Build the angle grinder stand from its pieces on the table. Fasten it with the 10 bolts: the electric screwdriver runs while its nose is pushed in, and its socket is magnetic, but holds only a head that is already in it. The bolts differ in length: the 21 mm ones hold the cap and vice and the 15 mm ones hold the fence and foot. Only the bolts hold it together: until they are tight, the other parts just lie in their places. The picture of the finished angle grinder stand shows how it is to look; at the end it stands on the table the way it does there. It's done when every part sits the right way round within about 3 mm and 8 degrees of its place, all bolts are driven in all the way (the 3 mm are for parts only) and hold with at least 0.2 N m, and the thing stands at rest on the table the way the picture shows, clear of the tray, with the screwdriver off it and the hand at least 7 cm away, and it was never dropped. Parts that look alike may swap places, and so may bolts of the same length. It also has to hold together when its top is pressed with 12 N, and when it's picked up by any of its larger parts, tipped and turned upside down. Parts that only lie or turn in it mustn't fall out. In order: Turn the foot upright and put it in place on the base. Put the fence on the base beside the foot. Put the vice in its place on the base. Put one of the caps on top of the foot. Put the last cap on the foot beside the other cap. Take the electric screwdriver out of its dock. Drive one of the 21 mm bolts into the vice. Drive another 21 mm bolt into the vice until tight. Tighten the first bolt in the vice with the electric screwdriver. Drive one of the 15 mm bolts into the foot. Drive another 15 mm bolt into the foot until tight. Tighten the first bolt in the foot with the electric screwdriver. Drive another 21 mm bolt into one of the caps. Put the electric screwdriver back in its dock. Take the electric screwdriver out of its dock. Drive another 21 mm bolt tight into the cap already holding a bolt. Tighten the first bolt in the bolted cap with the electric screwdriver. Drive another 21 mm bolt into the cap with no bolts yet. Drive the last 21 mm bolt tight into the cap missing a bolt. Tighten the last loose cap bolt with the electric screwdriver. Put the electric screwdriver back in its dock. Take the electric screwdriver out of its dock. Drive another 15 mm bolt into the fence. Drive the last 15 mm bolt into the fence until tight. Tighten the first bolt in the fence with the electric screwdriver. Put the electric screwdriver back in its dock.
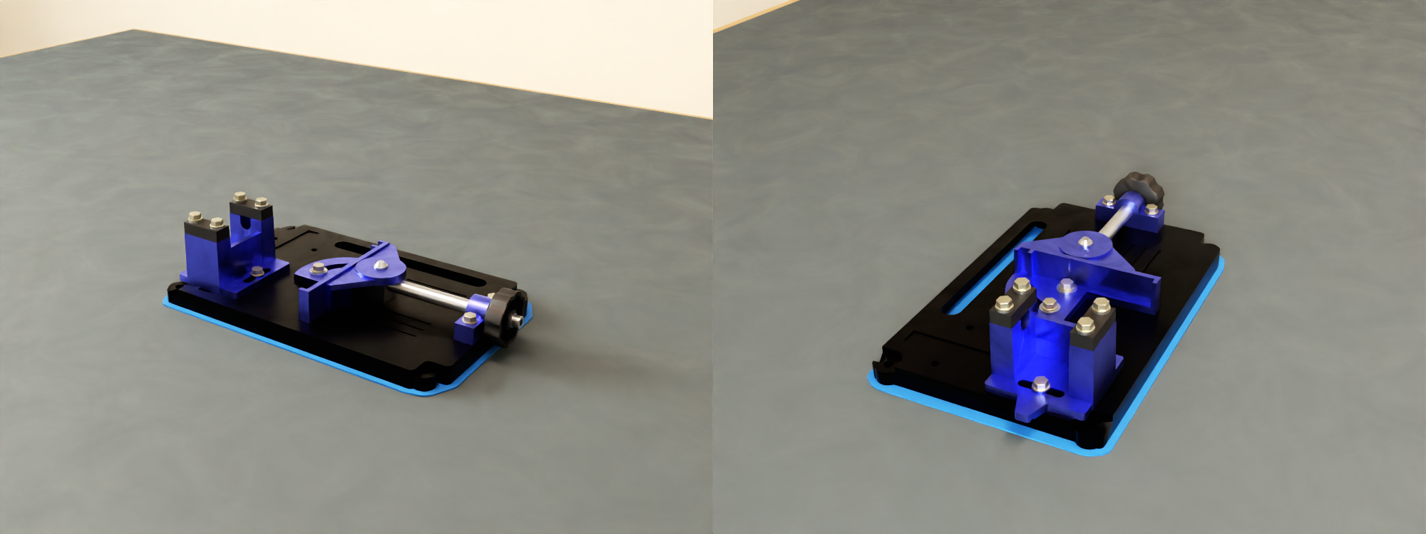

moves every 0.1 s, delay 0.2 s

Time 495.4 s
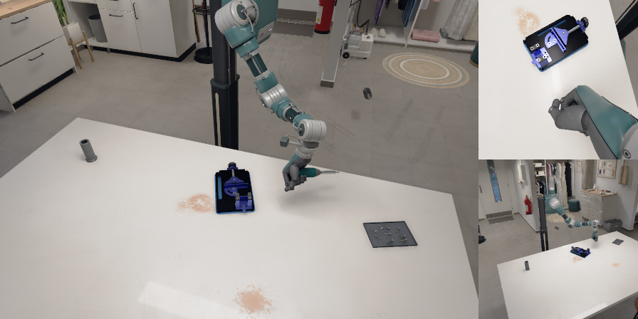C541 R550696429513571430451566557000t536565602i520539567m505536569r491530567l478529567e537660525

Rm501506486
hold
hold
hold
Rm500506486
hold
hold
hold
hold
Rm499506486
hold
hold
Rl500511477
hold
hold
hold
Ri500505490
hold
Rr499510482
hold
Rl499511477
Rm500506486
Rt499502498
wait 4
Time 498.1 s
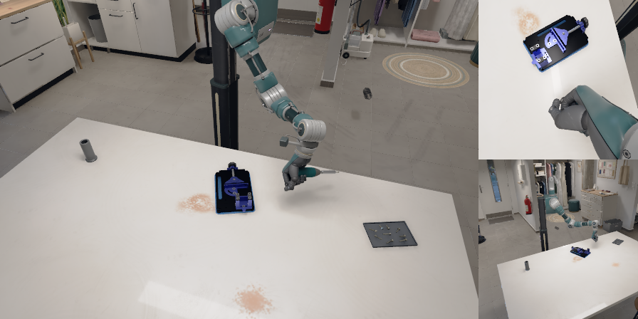C541 R550696429513571430451566557000t536565602i520539567m505536569r491530567l478529567e537660525

Rt499501500
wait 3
Rt498501500
hold
R500496502
R500491502e496500495
R501483500499498499500
R502474493496494500500l500511477
R504468487492489500500
R502468484489486500500
R499471486488484499500r498510483e481509495
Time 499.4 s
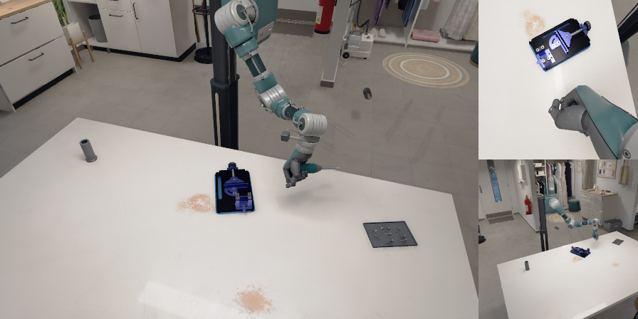C541 R551687426519566428446569549000t536565602i520539567m505536569r491530567l479529567e536660524

R496473489488484500500
R494474491488484500500
R493475494488484500500
R492476497488484500500r499510483
R491477499489484500500l499511477e474510502
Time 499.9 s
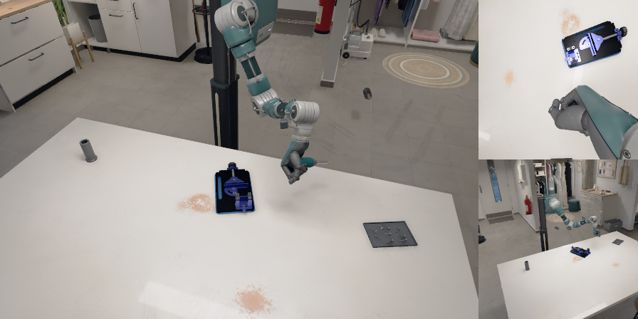C541 R550673419539550423436575517000t536565602i520539567m505536569r491530567l479529567e527665523

R491477501489485500500e463511497
R490477503488485500500e451511494
R490479505488484500500e446510494
R490479507489484499500
R490480510489484500500t499502499
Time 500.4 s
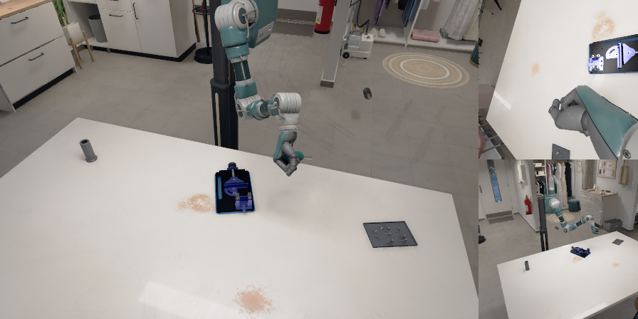C541 R547662419557536426435575486000t536565602i520539567m505536569r491530567l478529567e513670523

R490480512488484500500
R488482514488484500500
R486482516488484500500
R486483518489484500500
R486484519489484500500
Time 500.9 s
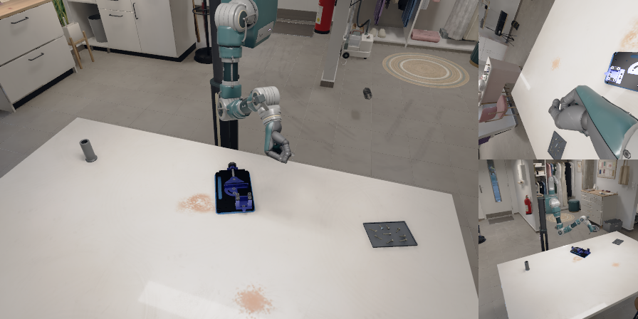C541 R542652426578520441445567450000t536565602i520539567m505536569r491530567l478529567e489673528

R487485520488485500500
R486487523488485501500
R485489526488484501500
R484490529488484501500
R483492530488484500500
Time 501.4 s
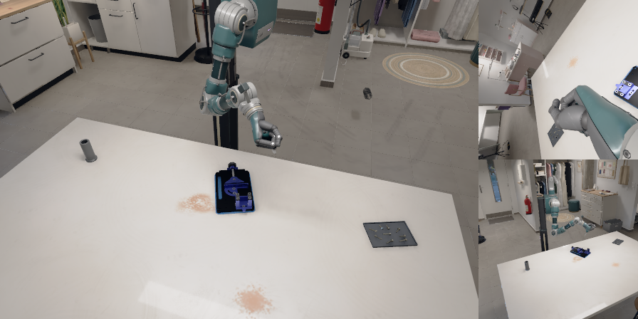C541 R536645437591511461462553425000t536565602i520539567m505536569r491530567l478529567e469672537

R483494531489484500500e445476523
R483495531488484501500r499510483
R482496532488484501500
R482498533488484500500
R482500534489484500500t498502499l500512477e447450516
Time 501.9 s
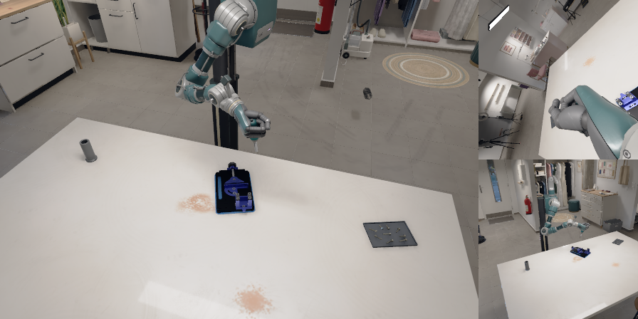C541 R527642453599506486485534407000t536565602i520539567m505536569r491530567l479529567e443660550

R482502533489485501500
R482505532489486501500
R484507532488485501500
R486510535488483500500
R488513535488483500500
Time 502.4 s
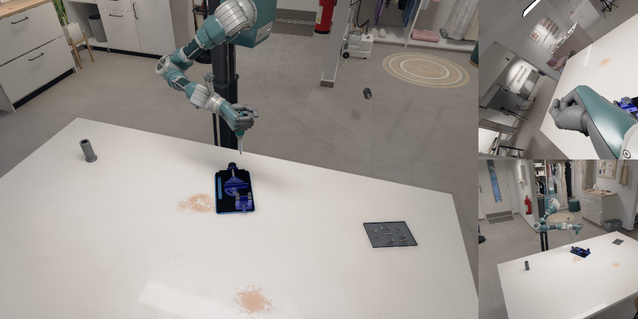C541 R518644468600506507506518402000t535565602i520539567m505536569r491530567l479529567e429646559

R491518529489486500500
R496521522492489500500l499512477
R500521512495493501500
R502519505
R502516501
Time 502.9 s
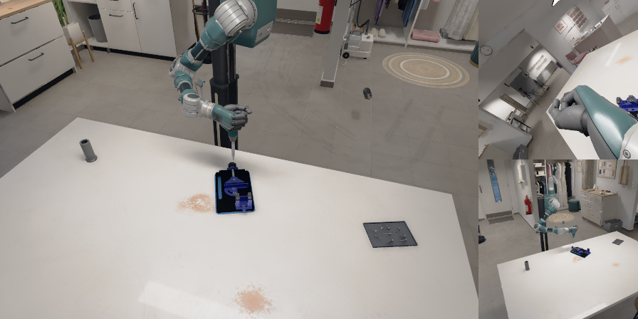C541 R513653483595509528528500404000t535565602i520539567m505536569r491530567l479529567e440654573

R502514501
R501508501
hold
R501499500499500502500l498512478
Ri499506491
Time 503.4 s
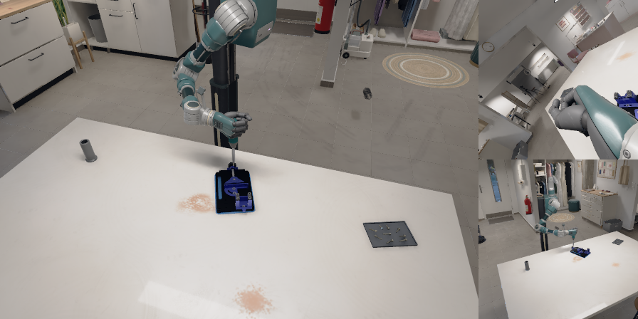C541 R513659483595510529529500404000t535565602i520539567m505536569r491530567l479529567e443656573

hold
R501499501
Rr500511484
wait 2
Rl499512478
hold
Rr499511484
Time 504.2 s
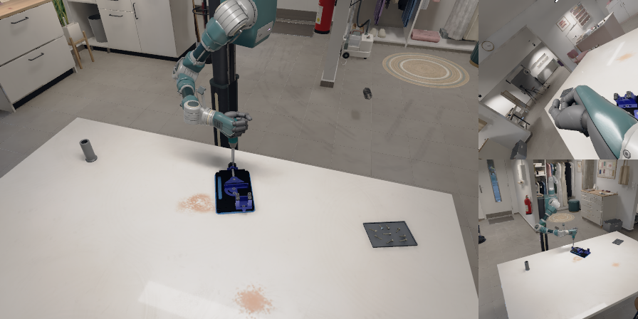C541 R513659483595511529529500404000t535565602i520539567m505536569r492530567l479528567e443656573

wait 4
Rl500512477
Rr498511484
Rl499512477
hold
R503499500
R505500500t499502499
R506500499i500505490
R507500499499500501500
R506501500
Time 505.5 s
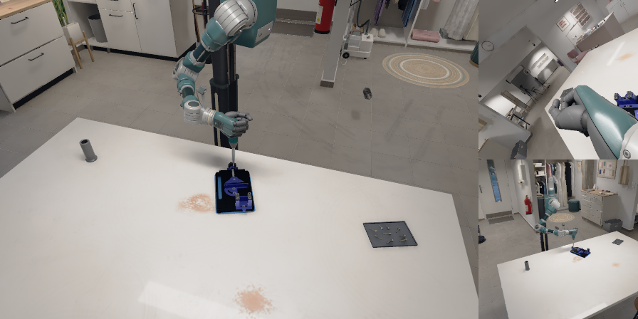C541 R514659483595511529529500404000t535565602i520539567m505536569r491530567l479528567e443657572

R504502501e499500497
R501502501r499511484
R501502500
R501502500
R501502500
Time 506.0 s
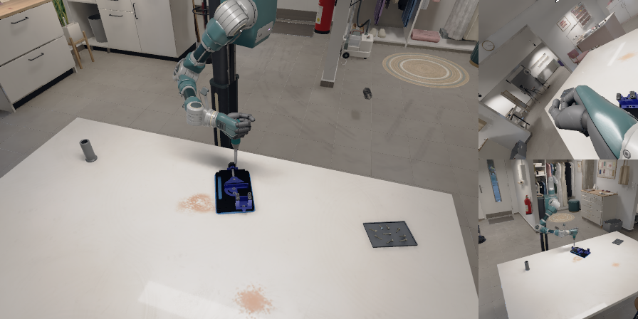C541 R516660483595511529529499404000t536565602i520539567m505536569r491530567l479528567e443657572

R501502501
R501502501
R502502500
R501502500
R501502501
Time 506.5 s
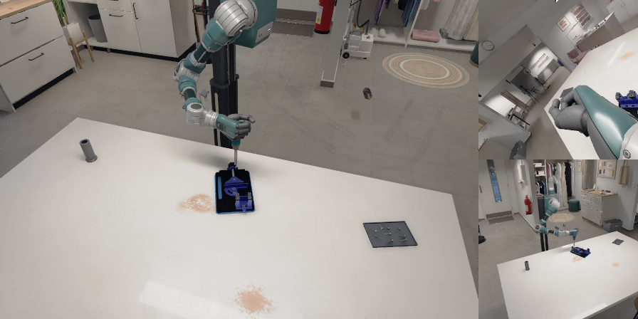C541 R516661483595511529529499404000t536565602i520539567m505536569r491530567l479528567e444658572

R501499501
hold
hold
hold
hold
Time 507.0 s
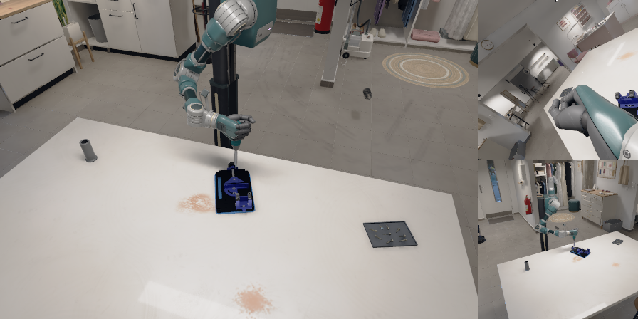C541 R516662483595511529529499404000t536565602i520539567m505536569r491530567l479528567e444658572

hold
hold
hold
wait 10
R500500500500500500500
R500500499
